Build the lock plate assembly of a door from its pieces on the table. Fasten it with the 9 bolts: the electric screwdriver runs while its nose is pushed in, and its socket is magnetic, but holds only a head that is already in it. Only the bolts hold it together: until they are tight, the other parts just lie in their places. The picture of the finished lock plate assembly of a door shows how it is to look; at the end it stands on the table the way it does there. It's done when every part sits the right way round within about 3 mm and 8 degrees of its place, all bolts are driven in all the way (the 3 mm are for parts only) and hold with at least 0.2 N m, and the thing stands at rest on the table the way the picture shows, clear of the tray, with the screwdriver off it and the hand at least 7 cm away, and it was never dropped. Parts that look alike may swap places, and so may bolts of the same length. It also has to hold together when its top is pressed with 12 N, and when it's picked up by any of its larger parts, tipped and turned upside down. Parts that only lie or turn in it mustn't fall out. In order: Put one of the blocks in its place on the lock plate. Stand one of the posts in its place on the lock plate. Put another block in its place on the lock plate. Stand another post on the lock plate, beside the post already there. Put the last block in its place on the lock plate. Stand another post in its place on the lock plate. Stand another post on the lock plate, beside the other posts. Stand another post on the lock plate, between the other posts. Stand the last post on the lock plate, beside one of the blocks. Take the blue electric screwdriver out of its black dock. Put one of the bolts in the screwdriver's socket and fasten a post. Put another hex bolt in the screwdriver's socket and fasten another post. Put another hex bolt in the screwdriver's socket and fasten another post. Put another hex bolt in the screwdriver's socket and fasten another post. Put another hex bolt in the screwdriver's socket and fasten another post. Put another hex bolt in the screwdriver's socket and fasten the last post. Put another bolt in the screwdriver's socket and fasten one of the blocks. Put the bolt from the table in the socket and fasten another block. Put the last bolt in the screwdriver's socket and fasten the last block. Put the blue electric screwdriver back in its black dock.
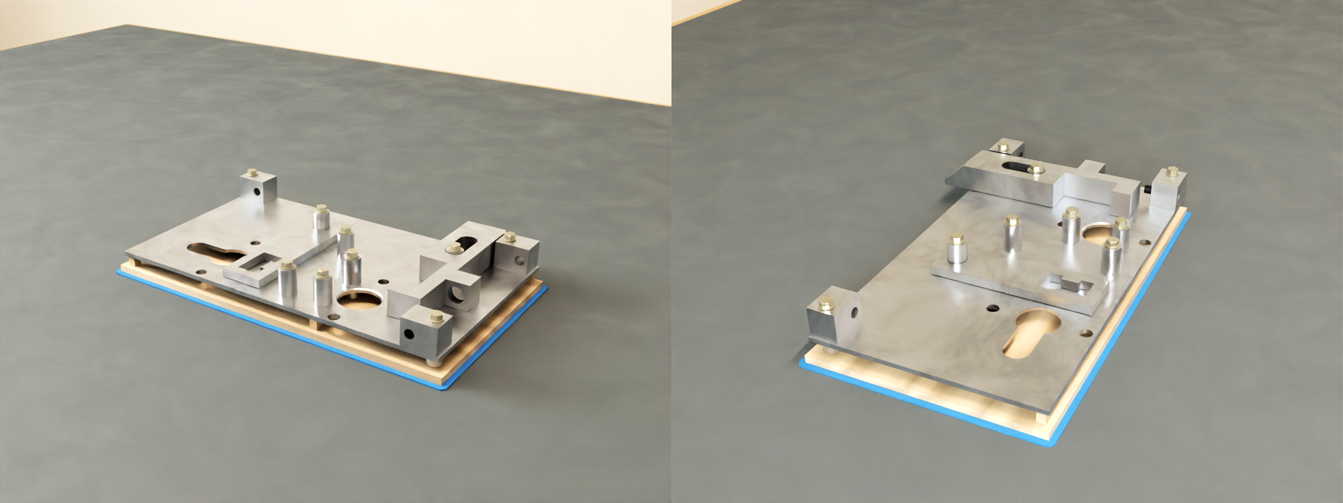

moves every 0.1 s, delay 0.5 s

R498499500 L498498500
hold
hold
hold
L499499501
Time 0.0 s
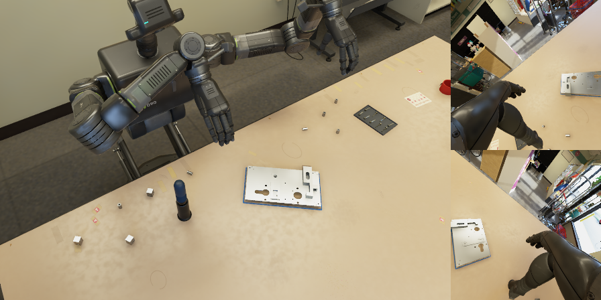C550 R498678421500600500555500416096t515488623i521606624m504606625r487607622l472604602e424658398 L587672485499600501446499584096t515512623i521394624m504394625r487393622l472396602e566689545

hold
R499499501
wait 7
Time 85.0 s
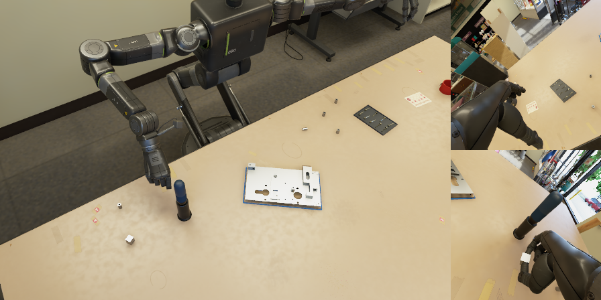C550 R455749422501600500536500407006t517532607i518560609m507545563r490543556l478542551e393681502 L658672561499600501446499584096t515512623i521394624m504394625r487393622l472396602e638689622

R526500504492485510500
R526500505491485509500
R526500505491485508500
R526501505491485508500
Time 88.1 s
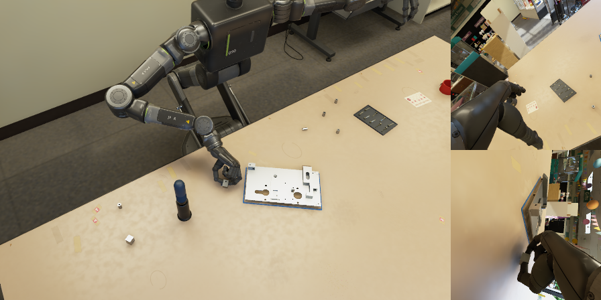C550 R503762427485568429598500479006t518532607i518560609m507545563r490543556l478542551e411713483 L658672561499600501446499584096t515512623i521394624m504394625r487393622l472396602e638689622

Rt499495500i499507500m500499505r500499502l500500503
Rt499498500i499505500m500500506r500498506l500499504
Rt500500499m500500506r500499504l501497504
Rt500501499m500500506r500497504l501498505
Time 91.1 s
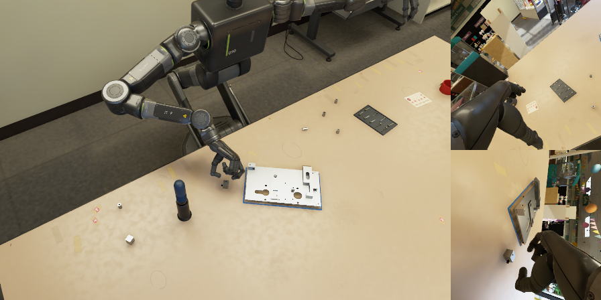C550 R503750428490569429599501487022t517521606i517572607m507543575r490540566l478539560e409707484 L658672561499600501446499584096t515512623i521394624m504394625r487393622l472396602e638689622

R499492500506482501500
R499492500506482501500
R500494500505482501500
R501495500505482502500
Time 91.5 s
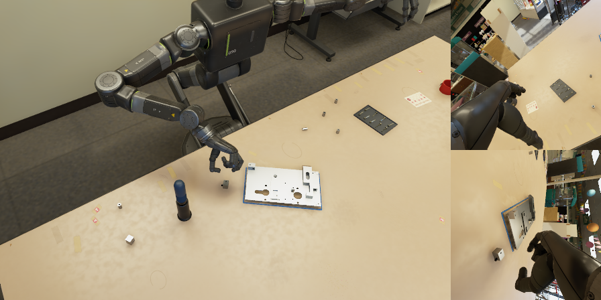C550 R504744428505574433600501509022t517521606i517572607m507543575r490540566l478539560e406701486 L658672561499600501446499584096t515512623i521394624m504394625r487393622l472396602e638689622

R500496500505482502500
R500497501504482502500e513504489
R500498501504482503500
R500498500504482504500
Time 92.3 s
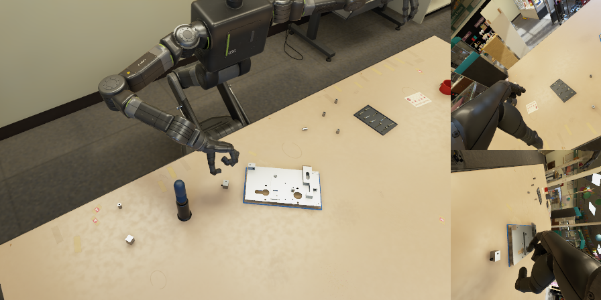C550 R504740428531583454582501557022t517521606i517572607m507543575r490540566l478539560e410702482 L658672561499600501446499584096t515512623i521394624m504394625r487393622l472396602e638689622

R500504500503483504500
R500506501502482505500
R500508501502482505500
R499511500502483505500
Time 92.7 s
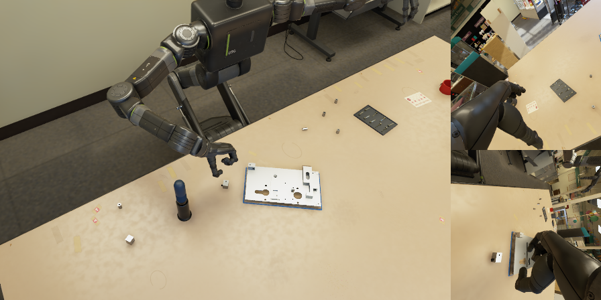C550 R504740429537588470561501579022t517521606i517572607m507543575r490540566l478539560e420705475 L658672561499600501446499584096t515512623i521394624m504394625r487393622l472396602e638689622

R499516500501483505500
R500522500501484505500e524502492
R500526500501488504500
R500528500500493503500
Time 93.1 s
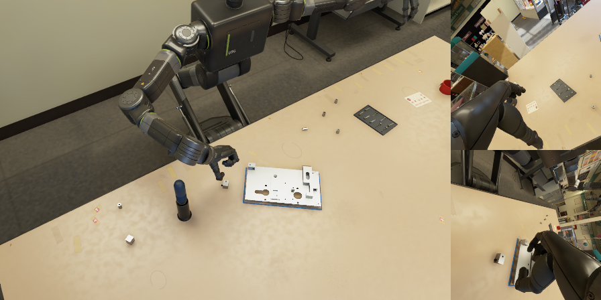C550 R504743429538591482541501591022t517521606i517572607m507543575r490540566l478539560e428707470 L658672561499600501446499584096t515512623i521394624m504394625r487393622l472396602e638689622

R500526500
R499520500
R499511500
hold
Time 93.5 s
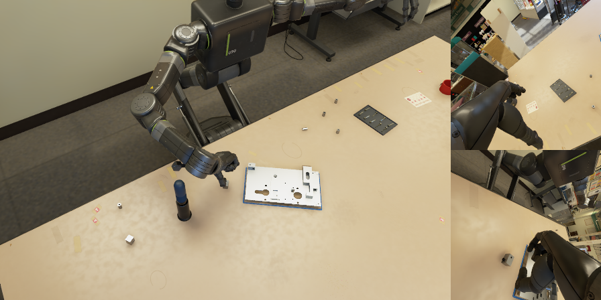C550 R504752429535594493517500599022t517521606i517572607m507543575r490540566l478539560e440709466 L658672561499600501446499584096t515512623i521394624m504394625r487393622l472396602e638689622

hold
hold
R499499501
hold
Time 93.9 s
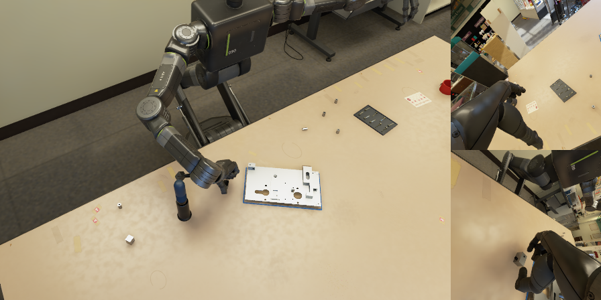C550 R504761429533594494515501599022t517521606i517572607m507543575r490540566l478539560e442712466 L658672561499600501446499584096t515512623i521394624m504394625r487393622l472396602e638689622

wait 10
R499501500
R499504500500501500500
R500506501
R499506501
hold
hold
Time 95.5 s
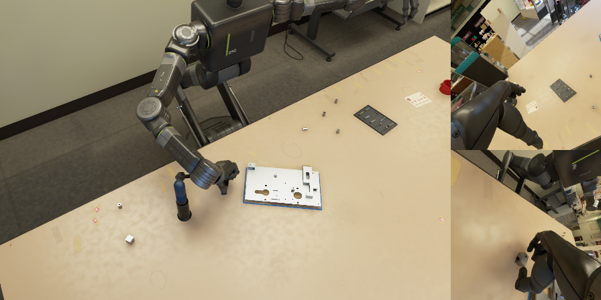C550 R504761429533594494515501599022t517521606i517572607m507543575r490540566l478539560e442712466 L658672561499600501446499584096t515512623i521394624m504394625r487393622l472396602e638689622

Rt500502500i500498500
Rt500505500i500495500
hold
Rt500504500i500496500
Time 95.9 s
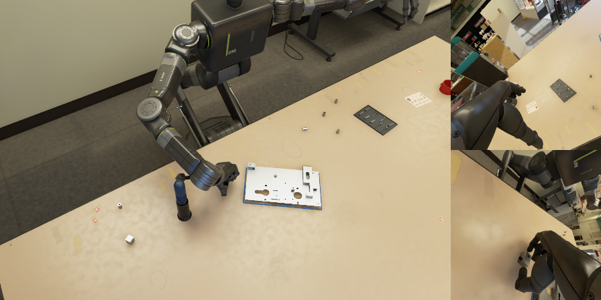C550 R504764429533594494516501599022t517521606i517572607m507543575r490540566l478539560e442713466 L658672561499600501446499584096t515512623i521394624m504394625r487393622l472396602e638689622

Ri500496500
Ri500496500
Rt500502500i500496500
Rt500503500i500498500
Rt500501500i500499500
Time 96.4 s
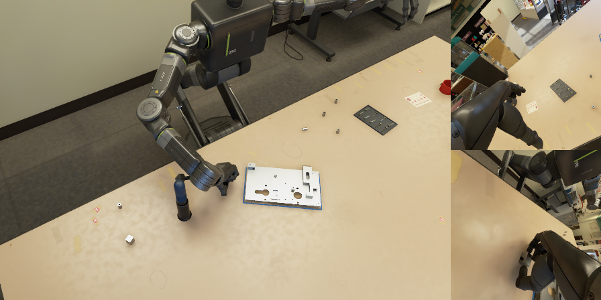C550 R504764429533594494516501599015t517526606i517567607m507543575r490540566l478539560e442713466 L658672561499600501446499584096t515512623i521394624m504394625r487393622l472396602e638689622

Rt500502499i500497499m500500499r500500499l501500499
Rt501505498i501494498m500500497r500500497l501500497
Rt501507497i502492496
Rm500500497r500500497l501500497
Rt500508497i501491496m500500497r500500497l501500497
Rm500500497r500500497
Rm500500497r500500497l500500498
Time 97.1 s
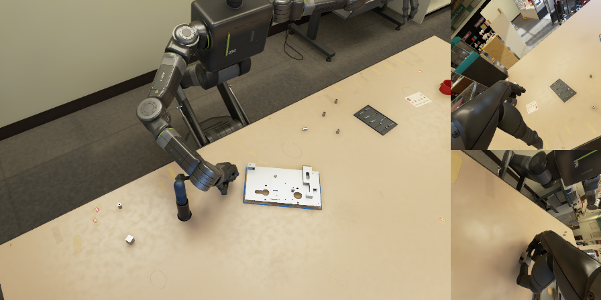C550 R504764429533594494516501599010t517528606i518564608m507543574r490540566l479539559e442713466 L658672561499600501446499584096t515512623i521394624m504394625r487393622l472396602e638689622

Rm500500497r500500497l500500498
Rm500500497l500500498
Rm500500497r500501498l500501498
Rm500500497
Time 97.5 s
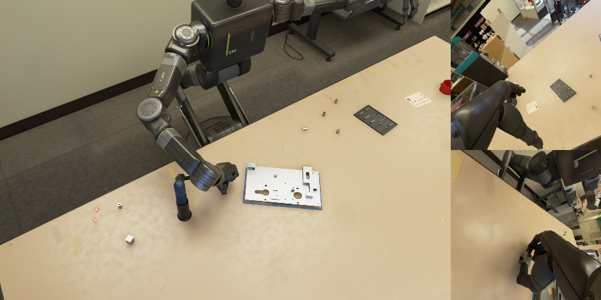C550 R504764429533594494516501599010t517529606i518564608m507544569r490540561l479539555e442713466 L658672561499600501446499584096t515512623i521394624m504394625r487393622l472396602e638689622

Rm500501498
Rm500501498r500501499l500501499
R500495501m500501499
R499487501r499501499l500501499
R500478500500503499500r499501499
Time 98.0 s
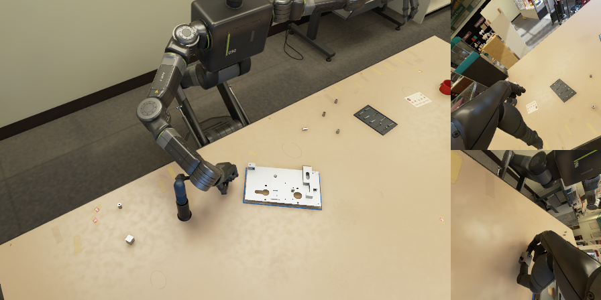C550 R504764429533594494516501599010t517529606i518564608m507544566r490540558l479539553e442713466 L658672561499600501446499584096t515512623i521394624m504394625r487393622l472396602e638689622

R501472500500506500500
R507473499500510500500i502491496r500502499
R514477497500514500500
R520483496501517500500e500494498
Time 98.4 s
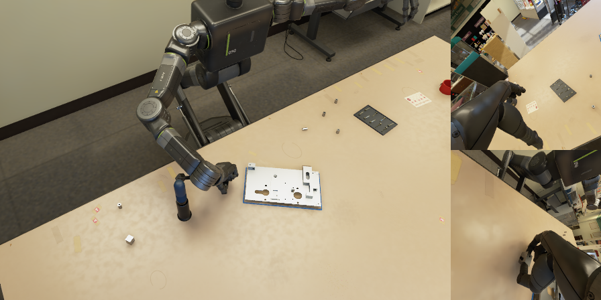C550 R504763429533594494516501599010t517529607i518564608m507545563r491541557l478541551e442713466 L658672561499600501446499584096t515512623i521394624m504394625r487393622l472396602e638689622

R524486494500518499500
R527489493499519499500
R529491493499519499500
R531493492500519500500
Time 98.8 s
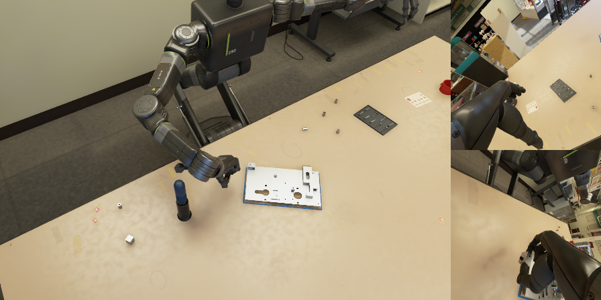C550 R507752428532594489529501596010t517529607i518564608m507545563r490543556l478541551e440710466 L658672561499600501446499584096t515512623i521394624m504394625r487393622l472396602e638689622

R533495491500519500500
R534496490500519500500
R535496490499519499500
R536496490499519499500
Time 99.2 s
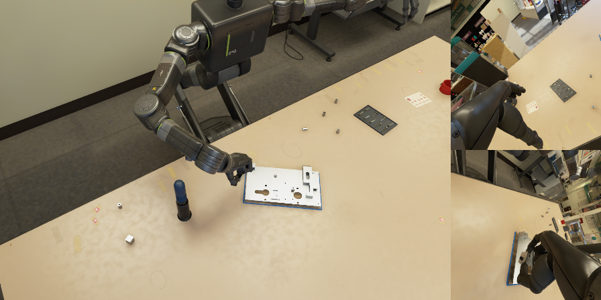C550 R517748426529594482551501586010t517529607i518564608m507545563r490543556l478541551e441709465 L658672561499600501446499584096t515512623i521394624m504394625r487393622l472396602e638689622

R537497491499519500500e523495496
R537499491499519500500
R538499491499519500500t501507497
R538501490499519500500
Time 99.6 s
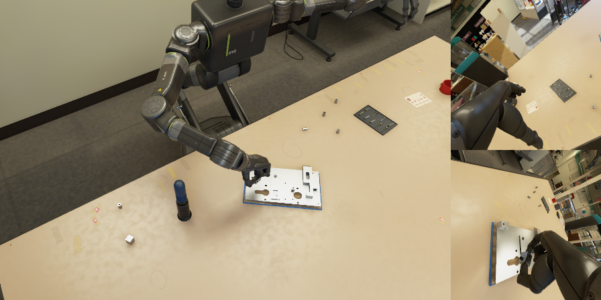C550 R531746421522594475573501568010t517529607i518564608m507545563r490543556l478541551e447709464 L658672561499600501446499584096t515512623i521394624m504394625r487393622l472396602e638689622

R538501489499518500500
R539502489499519500500
R539503489499519500500
R539504490499519500500
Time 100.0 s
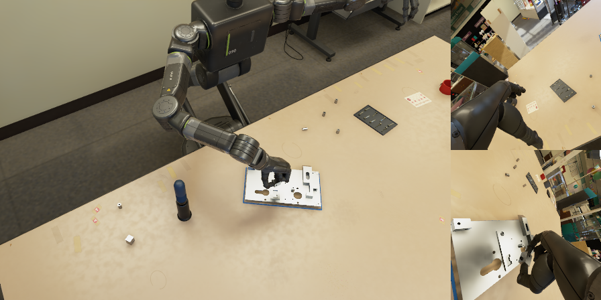C550 R549746416513594469590501543010t517529607i518564608m507545563r490543556l478541551e460707462 L658672561499600501446499584096t515512623i521394624m504394625r487393622l472396602e638689622

R536509490499518500500
R529513492499516500500
R520518495499512500500
R509519497499507500500
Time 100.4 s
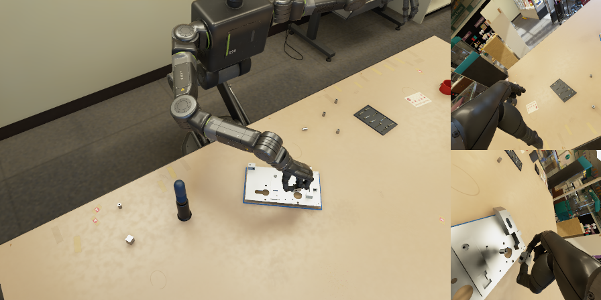C550 R566747411504594466599501517010t518529607i518564608m507545563r490543556l478541551e476706462 L658672561499600501446499584096t515512623i521394624m504394625r487393622l472396602e638689622

R501519498499503500500
R498511499t500507497
R498504500
hold
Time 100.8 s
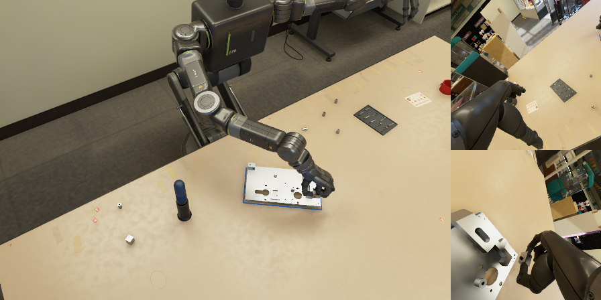C550 R579752408497594466600502494010t518529607i518564608m507545563r490543556l478541551e492705466 L658672561499600501446499584096t515512623i521394624m504394625r487393622l472396602e638689622

hold
hold
hold
hold
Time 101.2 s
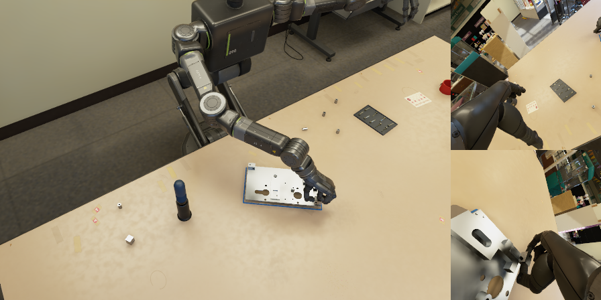C550 R580758407496594466600502491010t518529607i518564608m507545563r490543556l478541551e493708467 L658672561499600501446499584096t515512623i521394624m504394625r487393622l472396602e638689622

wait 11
R499499501
R498500501500500501500
R498501501500500502500
R498501500500501502500
R499501501
R499501501
R499501501
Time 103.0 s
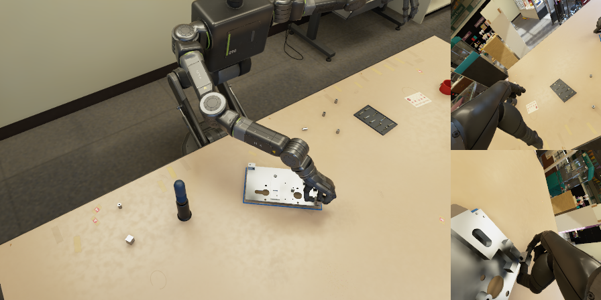C550 R580758407495594465600502491010t518529607i518564608m507545563r490543556l478541551e493708467 L658672561499600501446499584096t515512623i521394624m504394625r487393622l472396602e638689622

R498501501
R498501501
hold
hold
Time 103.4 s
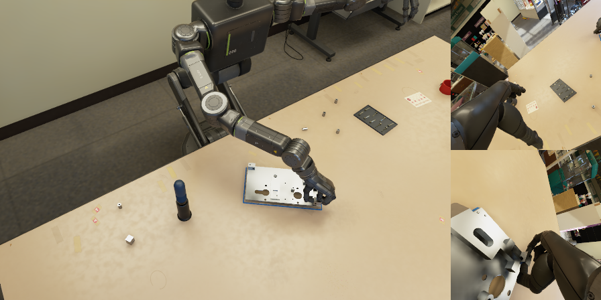C550 R579759407493594466599504490010t518529607i518564608m507545563r490543556l478541551e494708468 L658672561499600501446499584096t515512623i521394624m504394625r487393622l472396602e638689622

hold
hold
hold
hold
hold
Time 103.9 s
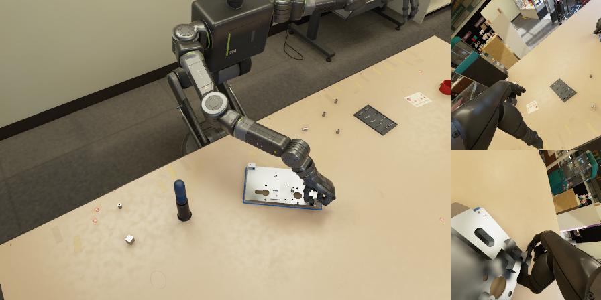C550 R579759407493594465599504491010t517529607i518564608m507545563r490543556l478541551e494708468 L658672561499600501446499584096t515512623i521394624m504394625r487393622l472396602e638689622

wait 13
Rt500504499i500495498
Rt500501500i500499500
Rt500499500i500501500
Rt500498500i500502500
Rt500497500i500502500
Rt500497500i500502500
Rt499495500i499506499m500499504r500499502l500499502
Rm500500506r500498506l500498505
Rm500500506r500499504l500499504
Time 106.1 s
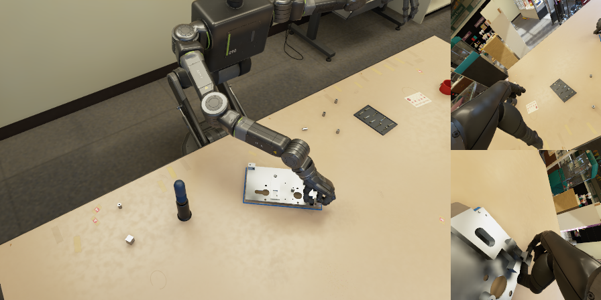C550 R579760407493594466599504490011t517528607i518565608m507545563r490543556l478541551e494708468 L658672561499600501446499584096t515512623i521394624m504394625r487393622l472396602e638689622

Ri500501500m500500506r500497504
Rm500499505r500498504l501499503
hold
Rm500500502l501499503
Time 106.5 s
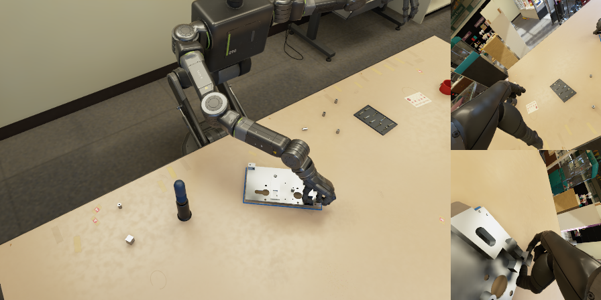C550 R579760407493594466599504490016t517525607i518568608m507544564r490543556l478541551e494708468 L658672561499600501446499584096t515512623i521394624m504394625r487393622l472396602e638689622

Rr500500502
Rr500501501
Rr500501501l500500501
Rr500501501
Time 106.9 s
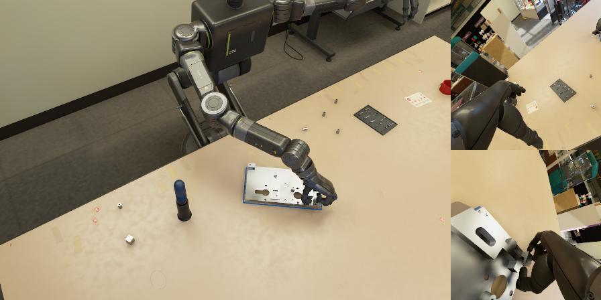C550 R579760407493594466599504490021t516522607i517572607m507544573r490539563l479539557e494708468 L658672561499600501446499584096t515512623i521394624m504394625r487393622l472396602e638689622

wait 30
R499494501t501505499i500495500e502494499
R499485501
R493478502500502500500t501504500i500495500
R482478505502505500500
R468481508504507499500t500501500i500499500
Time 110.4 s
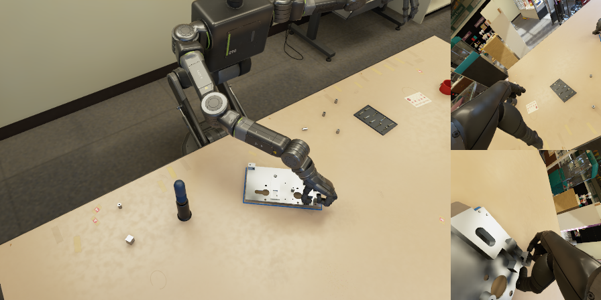C550 R579760407493594466599504490021t516522607i517572607m507544574r490540566l479539559e494708468 L658672561499600501446499584096t515512623i521394624m504394625r487393622l472396602e638689622

R456485511505509499500t500499499i501498499
R449490512506510498500t500505498i501493498m500500498r500500498l500501498
R447493512506509498500t501509497i502489496m500500497r500500497l501500497e445498495
R445494511505508499500i501492497m500500497r500500497l501500497
